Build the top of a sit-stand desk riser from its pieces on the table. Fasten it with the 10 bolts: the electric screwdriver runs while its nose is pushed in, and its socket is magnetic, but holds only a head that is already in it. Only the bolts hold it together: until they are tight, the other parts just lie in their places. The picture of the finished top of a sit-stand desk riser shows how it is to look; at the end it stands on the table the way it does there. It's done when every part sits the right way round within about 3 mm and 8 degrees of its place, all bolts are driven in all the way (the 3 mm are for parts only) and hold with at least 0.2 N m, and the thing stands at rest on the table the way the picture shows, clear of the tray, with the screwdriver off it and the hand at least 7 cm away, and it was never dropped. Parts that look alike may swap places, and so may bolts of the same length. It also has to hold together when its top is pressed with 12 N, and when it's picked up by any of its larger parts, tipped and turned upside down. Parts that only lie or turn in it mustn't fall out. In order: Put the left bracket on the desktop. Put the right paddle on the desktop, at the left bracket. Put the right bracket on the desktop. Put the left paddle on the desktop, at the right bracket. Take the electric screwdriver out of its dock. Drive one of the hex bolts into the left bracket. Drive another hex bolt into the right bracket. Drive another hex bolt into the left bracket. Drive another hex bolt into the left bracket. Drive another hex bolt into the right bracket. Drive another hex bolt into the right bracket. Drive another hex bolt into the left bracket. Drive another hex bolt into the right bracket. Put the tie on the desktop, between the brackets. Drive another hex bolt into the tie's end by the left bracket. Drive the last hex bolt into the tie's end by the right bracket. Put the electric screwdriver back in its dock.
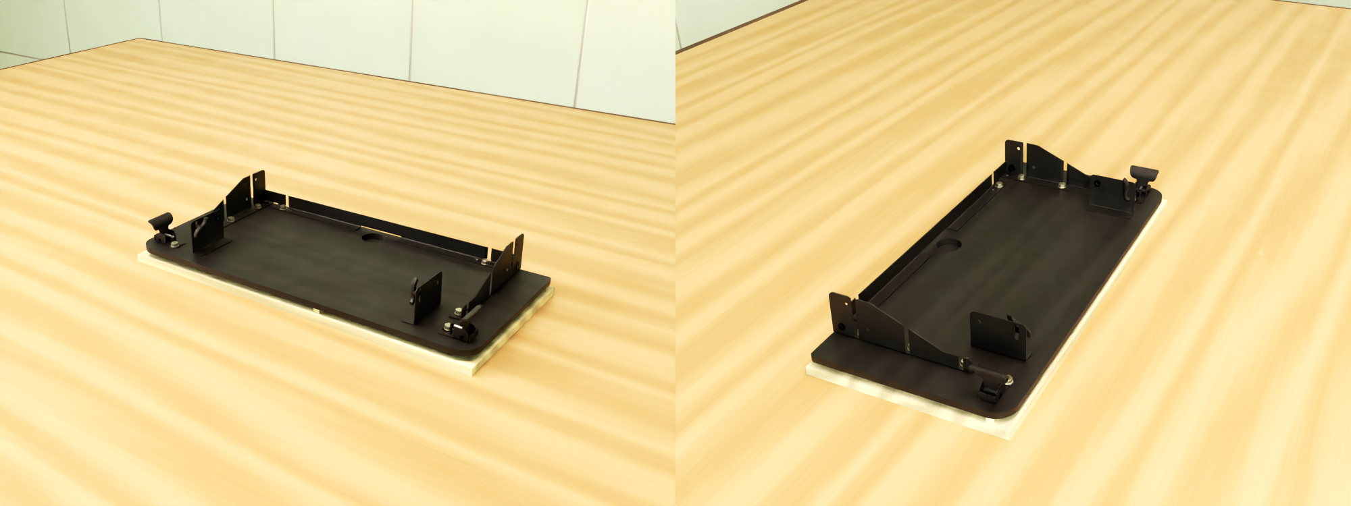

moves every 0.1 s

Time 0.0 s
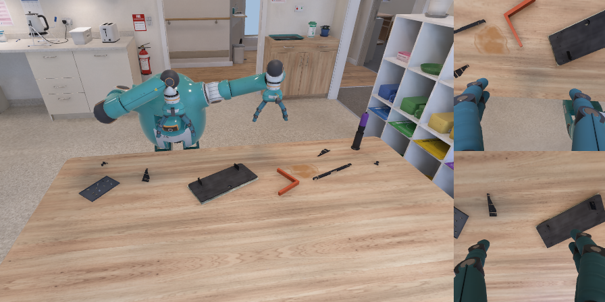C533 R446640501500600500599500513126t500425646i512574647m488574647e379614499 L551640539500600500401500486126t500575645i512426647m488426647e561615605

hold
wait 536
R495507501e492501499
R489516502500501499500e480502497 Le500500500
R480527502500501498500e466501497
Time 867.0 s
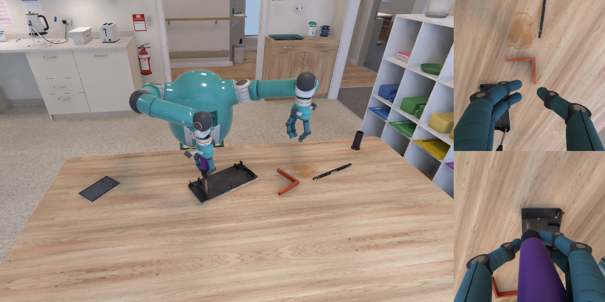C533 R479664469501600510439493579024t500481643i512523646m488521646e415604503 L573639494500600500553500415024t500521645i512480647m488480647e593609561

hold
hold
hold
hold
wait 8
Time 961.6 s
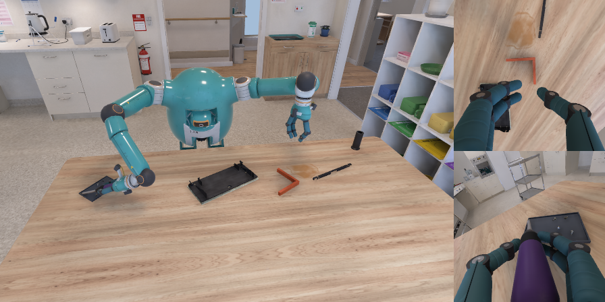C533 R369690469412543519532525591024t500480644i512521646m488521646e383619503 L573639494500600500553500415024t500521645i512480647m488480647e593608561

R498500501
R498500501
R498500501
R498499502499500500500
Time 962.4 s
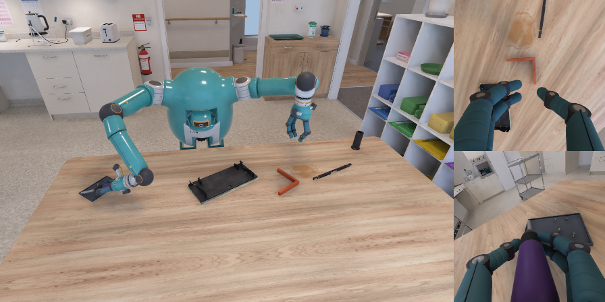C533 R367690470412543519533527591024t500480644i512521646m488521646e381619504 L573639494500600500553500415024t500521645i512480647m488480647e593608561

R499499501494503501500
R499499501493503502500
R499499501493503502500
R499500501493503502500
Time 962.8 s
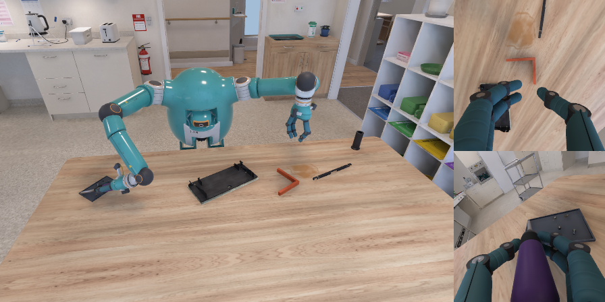C533 R367690470412543519536536586024t500480644i512521646m488521646e380619504 L573639494500600500553500415024t500521645i512480647m488480647e593608561

R500500501493503501500
R500499501493503501500
R500499501492503502500
R500499501491503502500
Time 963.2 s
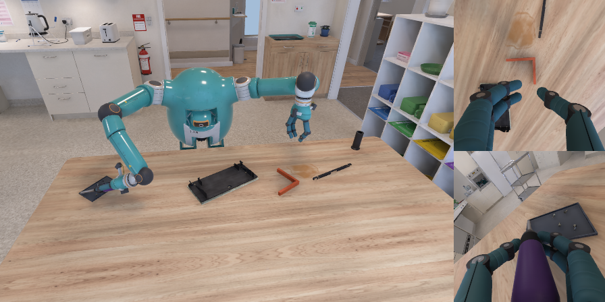C533 R367690471411543518539546580024t500480644i512521646m488521646e380619504 L573639494500600500553500415024t500521645i512480647m488480647e593608561

R500499501492503502500
R500499500493503501500
R500500500495502501500
R500499501497502501500
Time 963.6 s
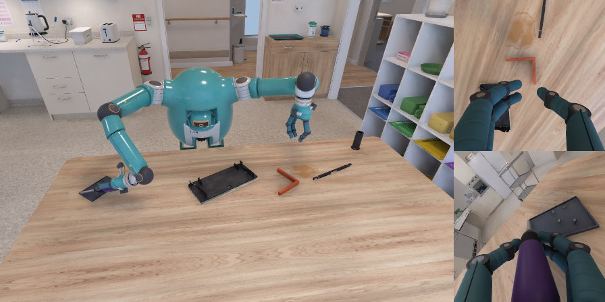C533 R367690471411543517541555573024t500480644i512521646m488521646e379619504 L573639494500600500553500415024t500521645i512480647m488480647e593608561

hold
hold
R500500500
hold
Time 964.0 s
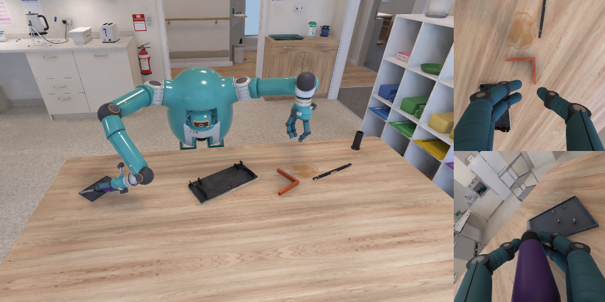C533 R367690471411542518541556572024t500480644i512521646m488521646e379619504 L573639494500600500553500415024t500521645i512480647m488480647e593608561

hold
R500499500
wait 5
R501499500
R502498500
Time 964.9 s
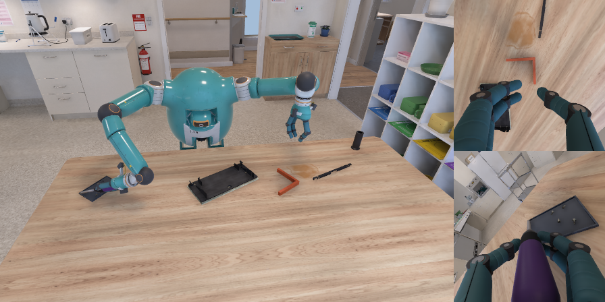C533 R367690471411542518541556572024t500480644i512521646m488521646e379619504 L573639494500600500553500415024t500521645i512480647m488480647e593608561

R506497498e505496498
R511496496 Le500500500
R514495496m500476490
R514494495
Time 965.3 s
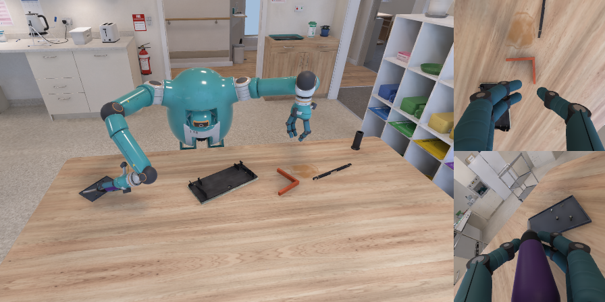C533 R372688469411543518541556572024t500480644i512521646m488521646e383618503 L573639495500600500553500415024t500521645i512480647m488480647e593607561

R512500497500500500500
R509497496e510496498
R505497498
hold
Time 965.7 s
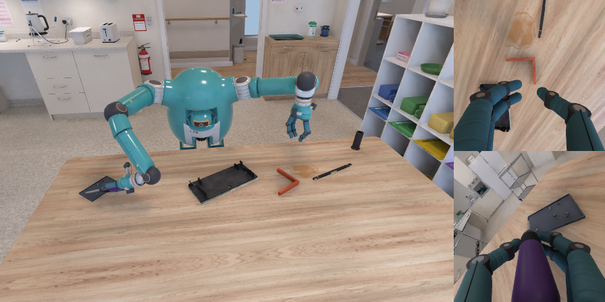C533 R375687468411543517541557572024t500480644i512521646m488521646e387617502 L573639494500600500553500415024t500521645i512480647m488480647e593607561

hold
hold
hold
hold
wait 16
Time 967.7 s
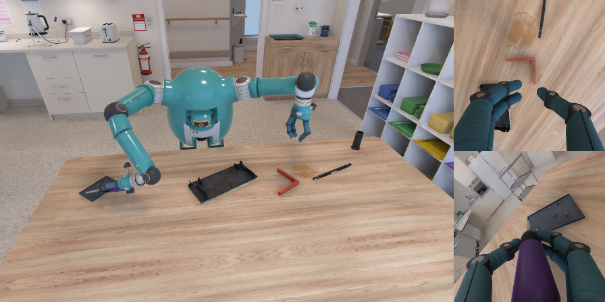C533 R375688468411542517541556572024t500480644i512521646m488521646e387617502 L573639494500600500553500415024t500521645i512480647m488480647e593607561

hold
hold
hold
hold
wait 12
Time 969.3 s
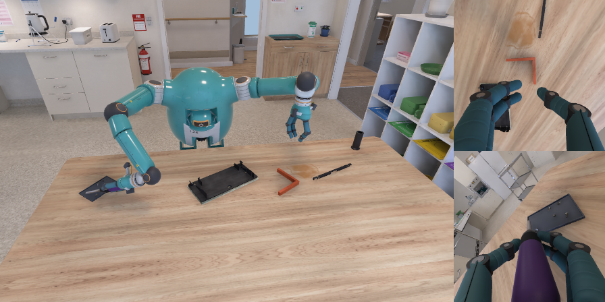C533 R375688468411542517541556572024t500480644i512521646m488521646e387617502 L573639494500600500553500415024t500521645i512480647m488480647e593607561

hold
hold
hold
hold
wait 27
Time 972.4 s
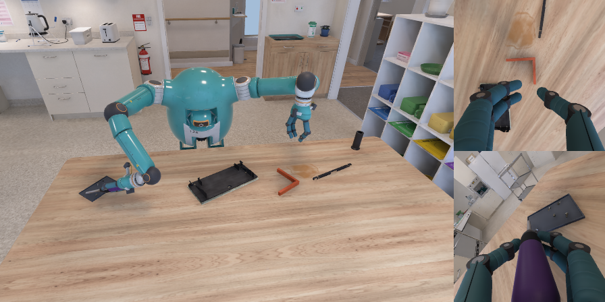C533 R375688468411542517541556572024t500480644i512521646m488521646e387617502 L573639494500600500553500415024t500521645i512480647m488480647e593607561

hold
hold
hold
hold
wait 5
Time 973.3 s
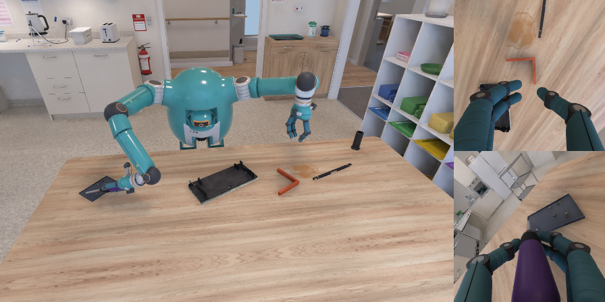C533 R375688468411542517541556572024t500480644i512521646m488521646e387617502 L573639494500600500553500415024t500521645i512480647m488480647e593607561

hold
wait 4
R501497500
R501486500
R503474502500499499500e496480503
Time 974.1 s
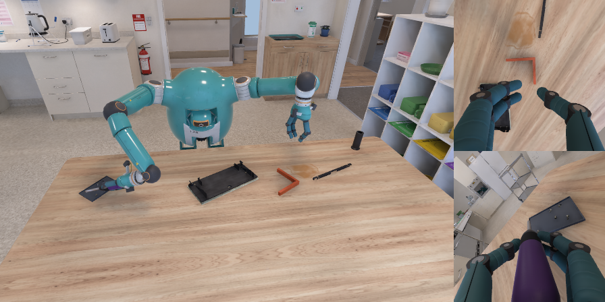C533 R375684468411543517541556572024t500480644i512521646m488521646e386616502 L573639494500600500553500415024t500521645i512480647m488480647e593607561

R515468509499496497500
R528468517499493496500e503464507
R539474522499491494500e510464506 Le500501500
R543482524499491493500e517467505
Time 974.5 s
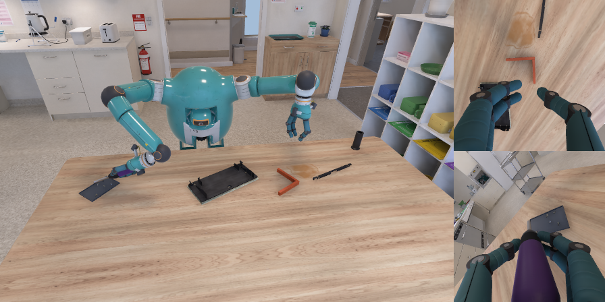C533 R388673476413549507537555575024t500480644i512521646m488521646e387601505 L573640495500600500553500415024t500521645i512480647m488480647e593606562

R543491528501490493500i500478491
R545484526500488492500e513476506
R543489529501487491500e517475507
R543488530501486490500e518472509
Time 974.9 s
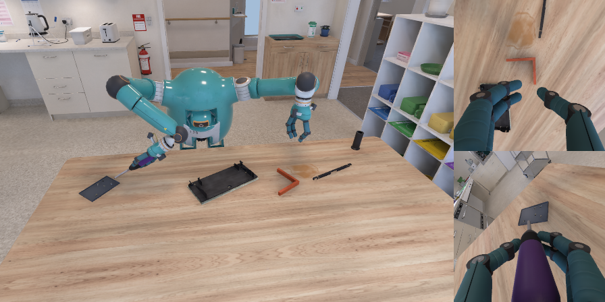C533 R406668487420559491528550582024t500480644i512521646m488521646e393591508 L573639494500600500553500415024t500521645i512480647m488480647e593608561

R542487529501486490500
R540488529502485490500
R538488528503484489500e507483509
R537488527504483489500
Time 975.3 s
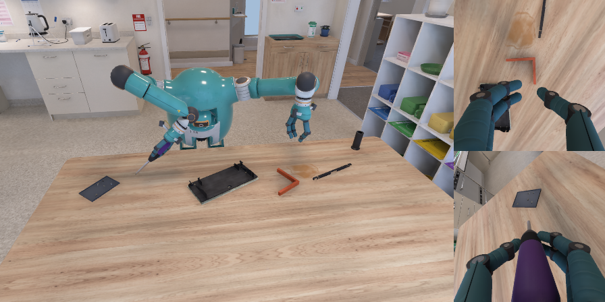C533 R424663499434571475515544588024t500480644i512521646m488521646e399582511 L573639494500600500553500415024t500521645i512480647m488480647e593608561

R537488525505483489500
R537488524506483489500
R535489522507482489500
R534489520507482489500
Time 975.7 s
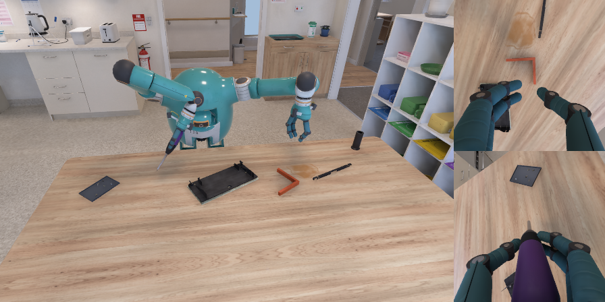C533 R440659510454583467497535593024t500480644i512520646m488521646e401578514 L573639494500600500553500415024t500521645i512480647m488480647e593608561

R533489517508482490500
R533490515508482491500
R534491514509482491500
R534491512510482492500
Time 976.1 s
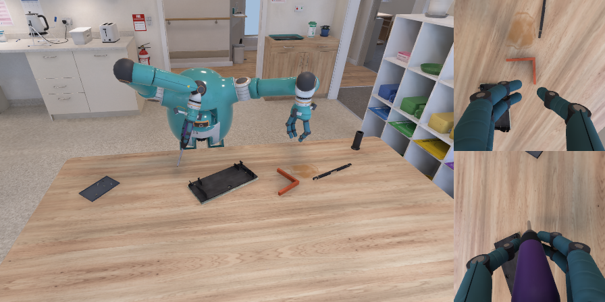C533 R455655516475592468475525593024t500480644i512520646m488521646e401577514 L573639494500600500553500415024t500521645i512480647m488480647e593608561

R535492509510482493500
R536493508510483493500
R538493507510483494500e513505495
R539493507510484495500
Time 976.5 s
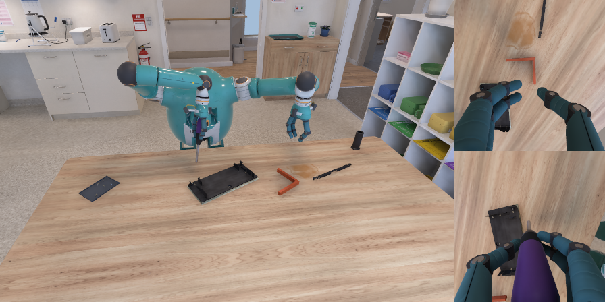C533 R471652520490597478453515587024t500480644i512520646m488521646e405580512 L573639494500600500553500415024t500521645i512480647m488480647e593608561

R542494507510484495500
R543496506509485496500e525511495
R544495505509486497500
R545496505509486498500
